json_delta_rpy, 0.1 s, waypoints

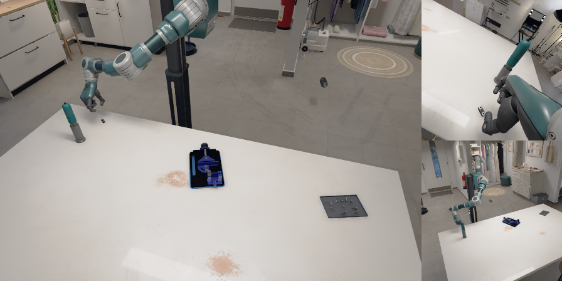R -366 -401 80, 25 -4 -97, 5 -100 5, 28, tips 16 17 109, 16 77 111, 6 43 73, -10 40 65, -21 39 59. Base. Camera 547 -1306 886, -24 71 -66, 95 32 0

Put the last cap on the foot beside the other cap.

{"arm": {"position": {"x": -0.2, "y": -1.0, "z": -11.7}, "rotation": {"roll": 0.5, "pitch": 4.8, "yaw": 13.1}, "grip": 0.28, "thumb": {"thumb_x": 0.2, "thumb_y": 1.0, "thumb_z": -1.1}, "index": {"index_x": 0.2, "index_y": -1.1, "index_z": -0.9}, "middle": {"middle_x": 0.0, "middle_y": 0.0, "middle_z": -4.1}, "ring": {"ring_x": 0.0, "ring_y": 0.0, "ring_z": -4.3}, "little": {"little_x": 1.2, "little_y": 0.0, "little_z": -3.6}}, "base": {"forward": 0.6, "left": -0.1, "turn_left": 0.0}}
